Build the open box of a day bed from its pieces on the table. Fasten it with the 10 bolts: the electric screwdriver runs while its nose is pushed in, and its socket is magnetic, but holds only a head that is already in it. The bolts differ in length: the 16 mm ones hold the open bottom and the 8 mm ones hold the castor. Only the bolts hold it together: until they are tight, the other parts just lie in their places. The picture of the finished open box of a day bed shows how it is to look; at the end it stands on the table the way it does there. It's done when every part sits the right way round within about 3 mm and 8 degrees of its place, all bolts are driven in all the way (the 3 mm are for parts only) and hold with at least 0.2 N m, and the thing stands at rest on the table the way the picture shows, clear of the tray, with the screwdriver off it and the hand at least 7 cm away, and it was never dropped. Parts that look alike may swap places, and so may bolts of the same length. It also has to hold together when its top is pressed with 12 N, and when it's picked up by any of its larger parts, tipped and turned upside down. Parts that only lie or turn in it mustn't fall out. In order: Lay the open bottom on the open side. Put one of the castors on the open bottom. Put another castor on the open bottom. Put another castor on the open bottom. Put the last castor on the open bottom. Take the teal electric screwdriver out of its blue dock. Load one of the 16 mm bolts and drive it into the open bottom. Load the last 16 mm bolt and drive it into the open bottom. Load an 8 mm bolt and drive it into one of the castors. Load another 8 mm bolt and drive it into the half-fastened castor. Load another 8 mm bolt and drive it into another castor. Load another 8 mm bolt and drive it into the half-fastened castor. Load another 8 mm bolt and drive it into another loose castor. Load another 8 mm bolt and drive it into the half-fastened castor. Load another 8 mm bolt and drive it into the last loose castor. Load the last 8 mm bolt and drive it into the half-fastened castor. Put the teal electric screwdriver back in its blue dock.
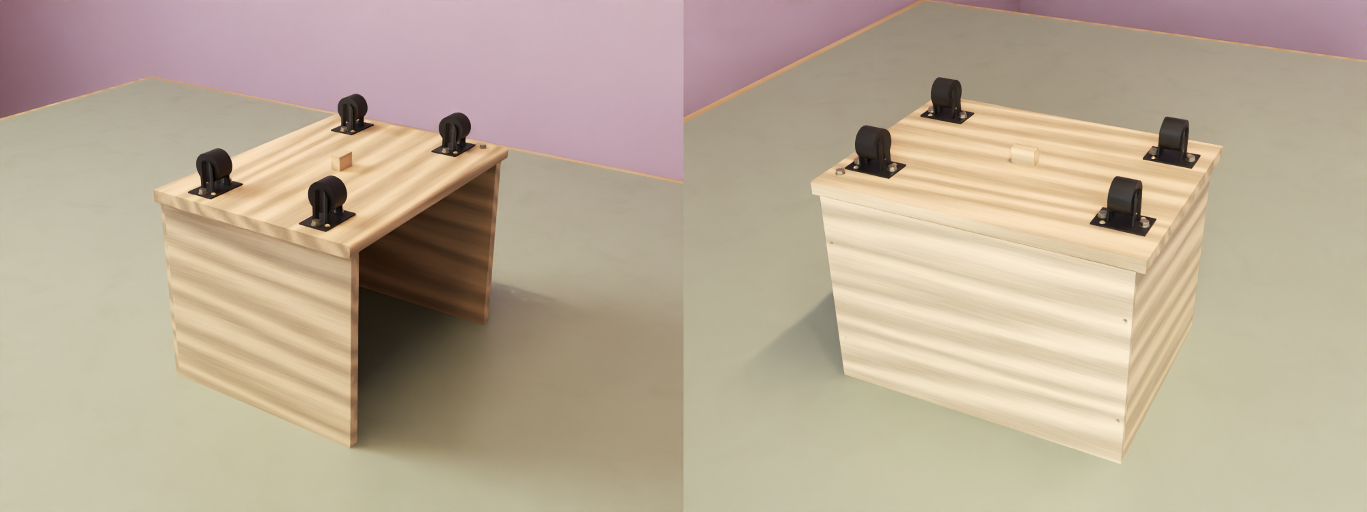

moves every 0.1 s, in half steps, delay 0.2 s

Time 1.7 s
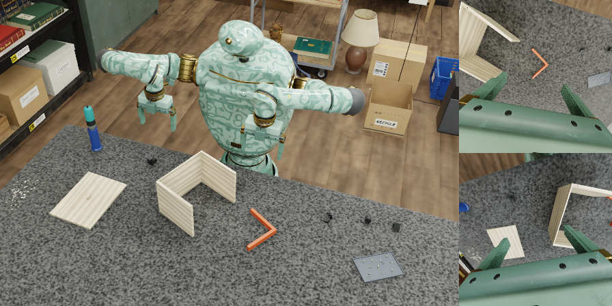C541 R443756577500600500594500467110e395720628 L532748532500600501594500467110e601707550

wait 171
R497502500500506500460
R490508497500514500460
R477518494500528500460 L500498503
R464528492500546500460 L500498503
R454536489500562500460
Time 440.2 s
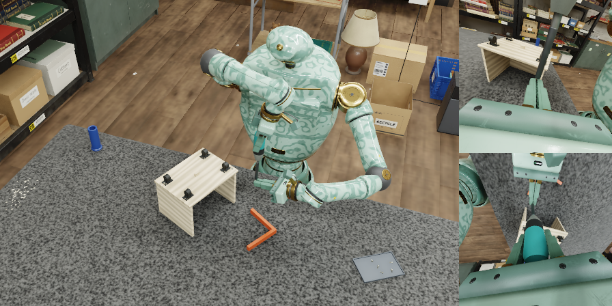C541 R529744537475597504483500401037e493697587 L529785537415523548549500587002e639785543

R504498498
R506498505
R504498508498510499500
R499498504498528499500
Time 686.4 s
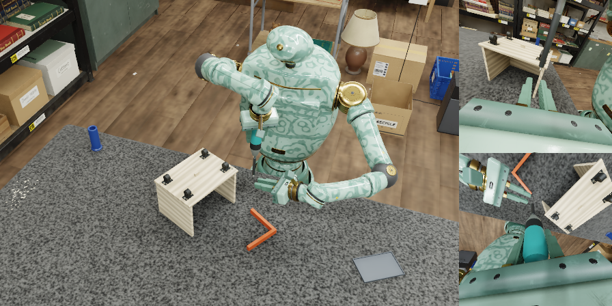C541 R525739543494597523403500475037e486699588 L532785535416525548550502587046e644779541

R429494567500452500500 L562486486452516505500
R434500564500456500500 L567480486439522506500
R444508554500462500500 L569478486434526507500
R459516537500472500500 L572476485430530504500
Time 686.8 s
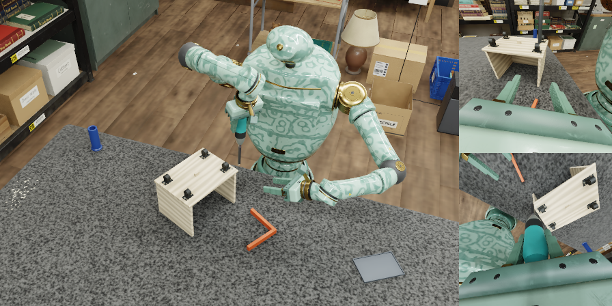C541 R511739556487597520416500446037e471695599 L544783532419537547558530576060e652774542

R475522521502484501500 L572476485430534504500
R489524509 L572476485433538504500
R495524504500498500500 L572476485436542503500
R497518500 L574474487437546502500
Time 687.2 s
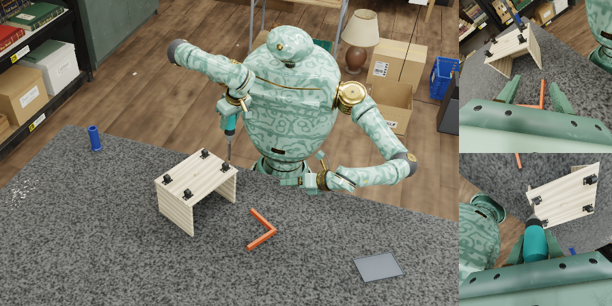C541 R505744561484597518424499435037e464697603 L559779529428556541569561538060e659767543

R500512500 L574472487438548500500
L575472488441550500500
R502500501 L574474487444554496500
L574474487446556496500
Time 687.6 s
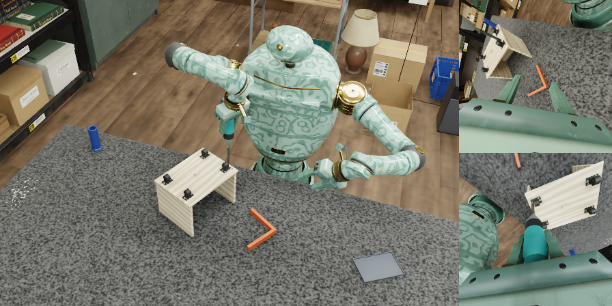C541 R505747561484597518424499435037e462699602 L575773526440572534572567484060e664760544

L574472487449558495500
L575472485451560492500
L575472485455562490500
L575472485457564488500
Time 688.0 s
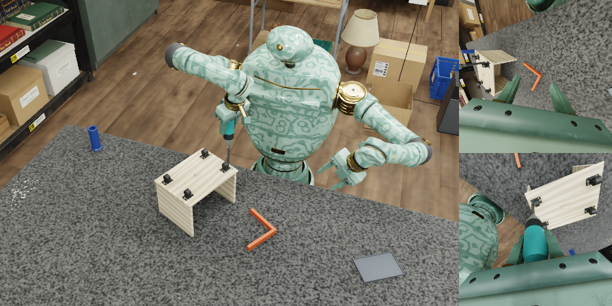C541 R505747561484597518424499435037e462699602 L590768523455586526557549434060e668754546

L574472487459564488500e526446516
L574470487463566486500e535416527
L577470486467568484500e533406536
Re498500499 L577470486471568482500e528414540
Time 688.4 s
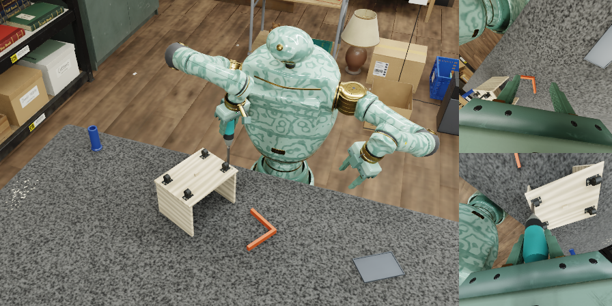C541 R505747561484597518424500435037e462699602 L606763520473595516521522405060e673743549

L574472487474566481500e522430535
Re500508497 L569476486478562482500e517452532
L564474487481560482500e513462527
L553482491486548482500
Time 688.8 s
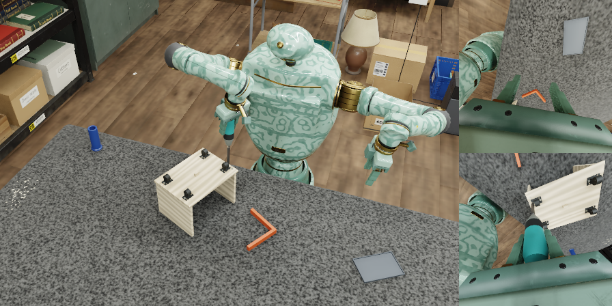C541 R505747561484597518424499435037e462699602 L621757516490599506475503403060e678727557

R500492500 L535482493489532487500e505484511
L518492498495516494500
hold
hold
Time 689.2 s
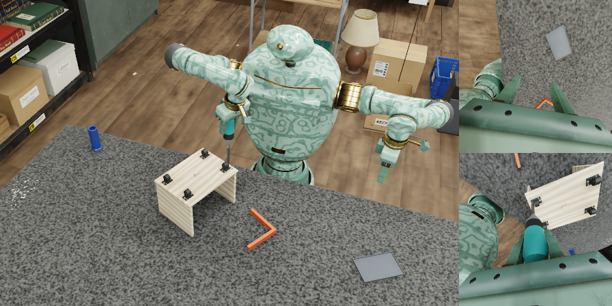C541 R505747561484597518424499435037e462699602 L630754515499600500451499413060e680725560

L499498502501500498500
L500498503
hold
hold
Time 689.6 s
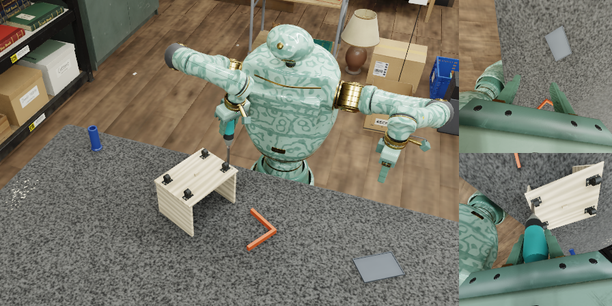C541 R505747561484597518424499435037e462699602 L630754515500600500451500413060e680725559

hold
hold
hold
hold
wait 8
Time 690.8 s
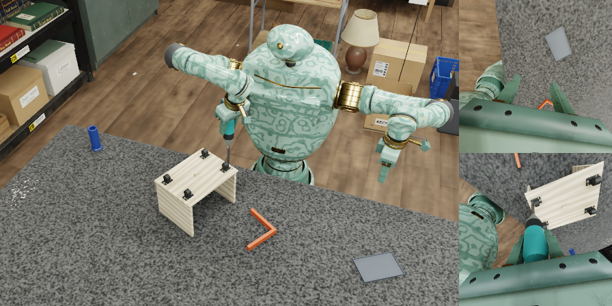C541 R505747561484597518424499435037e462699602 L630754515500600500451500413060e680725559

hold
hold
hold
hold
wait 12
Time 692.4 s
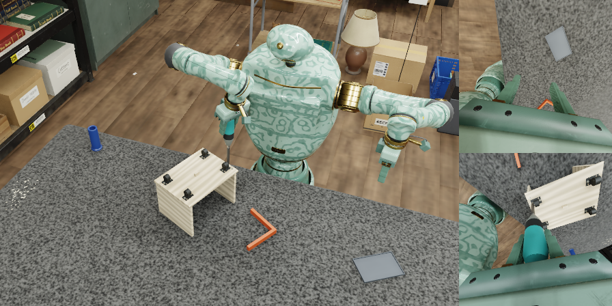C541 R505747561484597518424499435037e462699602 L630754515500600500451500413060e680725559

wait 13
R500500500
R500502500
R499502502
R499502502
R500500500
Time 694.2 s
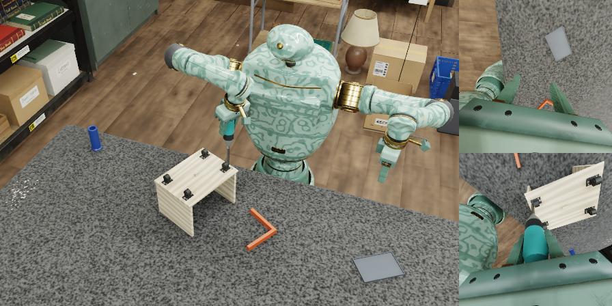C541 R505748561484597518424499435037e462700601 L630754514500600500451500413060e680725559

R503500500
R504498501
R504498505
R500498507
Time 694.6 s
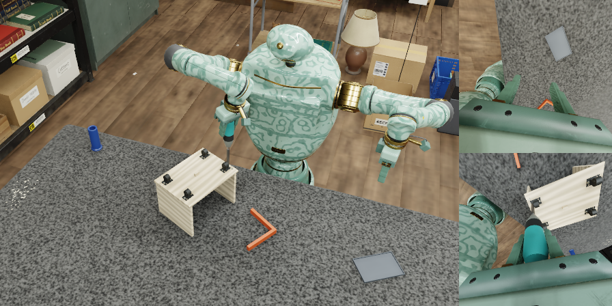C541 R505748560484597518424500435037e462700601 L630754515500600500451500413060e680725559

R496498505
R494498501
R497498498
R500498497
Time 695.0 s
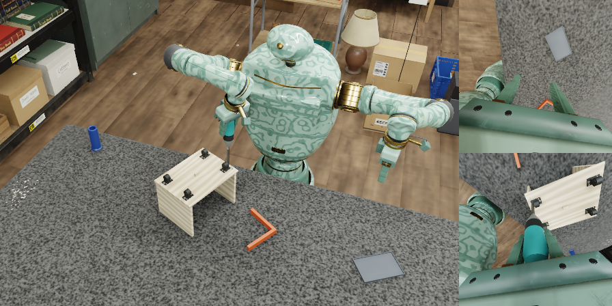C541 R504749561484597517424499435037e461700601 L630754515500600500451500413060e680725559

R504498498
R506498502
R505498504
R499498504
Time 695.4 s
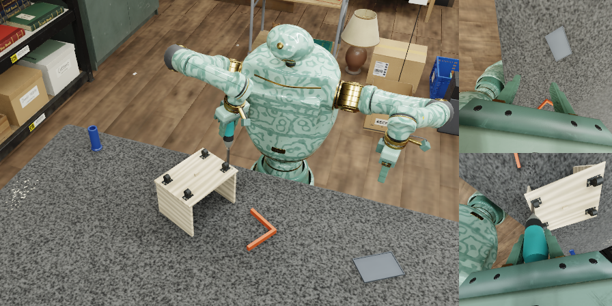C541 R505749560484597518424500435037e462700601 L630754515500600500451500413060e680725559

hold
hold
hold
hold
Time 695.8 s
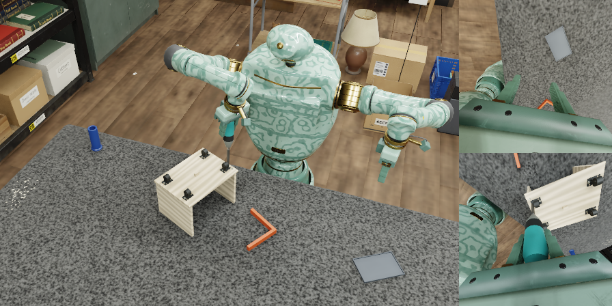C541 R505749561484597518424499435037e461701601 L630754515500600500451500413060e680725559

hold
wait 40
R500500503
R500504503
R502508501
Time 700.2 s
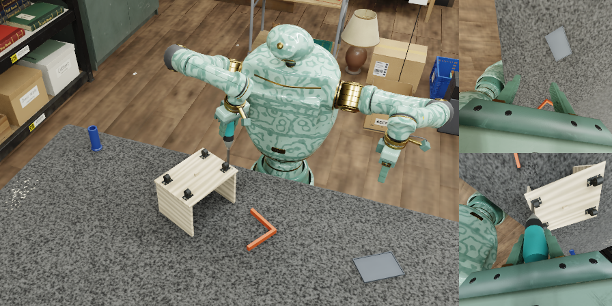C541 R505749561484597518424499435037e461701601 L630754515500600500451500413060e680725559

R502510501
R502512501503500500500
R499512502
R499510502
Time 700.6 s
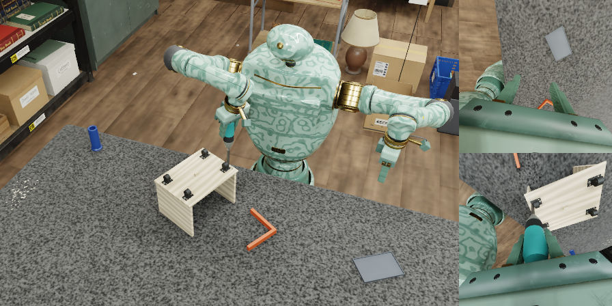C541 R505750561484597517424499435037e461701601 L630754515500600500451500413060e680725559

R499510502
hold
hold
hold
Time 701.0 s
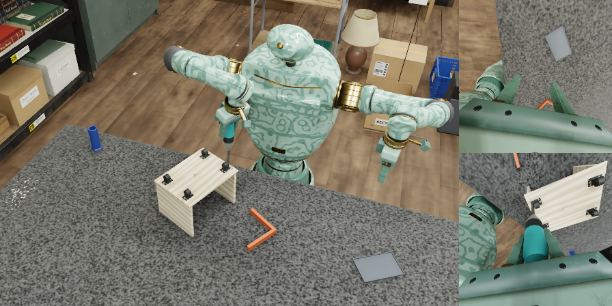C541 R505751561484597518424499435037e461702600 L630754515500600500451500413060e680725559

hold
hold
R499510502
hold
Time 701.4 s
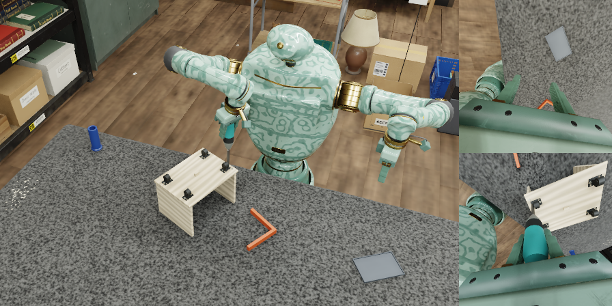C541 R505751561484597518424499435037e461702600 L630754515500600500451500413060e680725559

hold
hold
R500510503
hold
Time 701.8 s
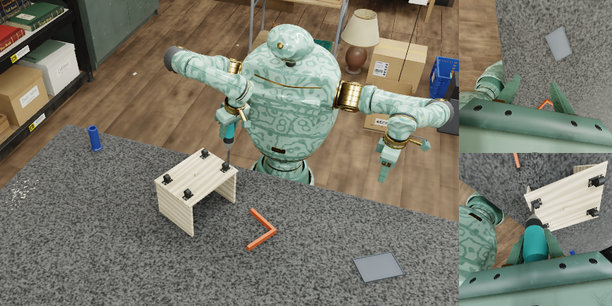C541 R505751561484597518424499435037e461702600 L630754515500600500451500413060e680725559

R499510502
hold
R499510502
hold
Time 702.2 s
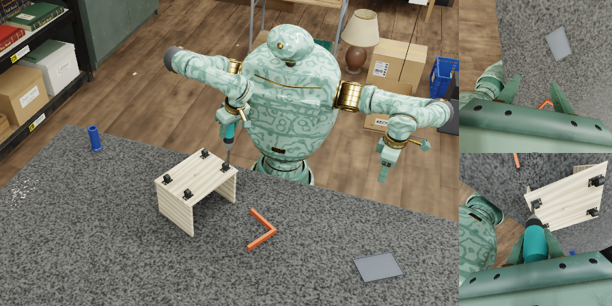C541 R505751561484597518424499435037e461702600 L630754515500600500451500413060e680725559

hold
hold
R499510502
hold
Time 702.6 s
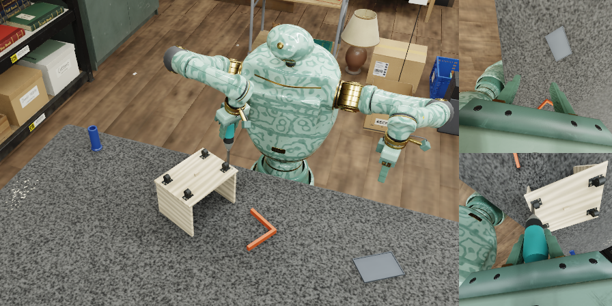C541 R505751561484597518424499435037e461702600 L630754515500600500451500413060e680725559

hold
hold
hold
hold
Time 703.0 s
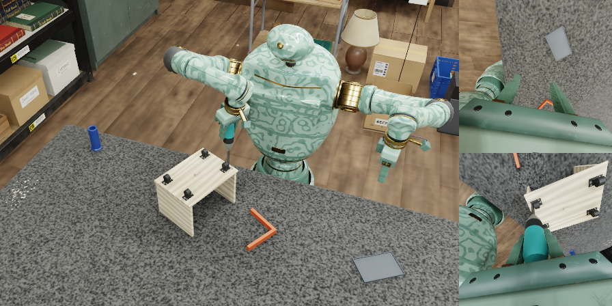C541 R505751561484597518424499435037e461702600 L630754515500600500451500413060e680725559

R499510502
hold
hold
hold
